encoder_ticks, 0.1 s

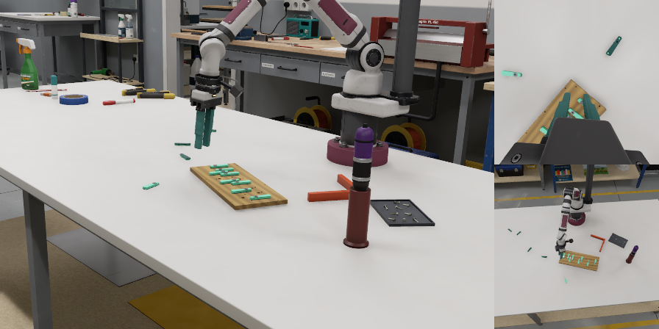R joints 19 41 94 -19 48 47, 424 -165 838, 4 -10 -99, -96 -29 -1, 24. Camera 1346 1030 1213, -64 -71 -27, -75 66 2
2263,2513,3122,1831,2589,2581,24

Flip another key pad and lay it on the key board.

2316,2539,3102,1787,2590,2701,24
